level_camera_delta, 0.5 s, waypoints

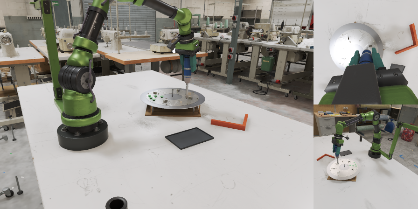R 147 205 1015, 18 96 22, 77 0 -64, 37. Camera 401, 0 35 94, 100 -1 0

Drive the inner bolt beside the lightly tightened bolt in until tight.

R500506500499500500464
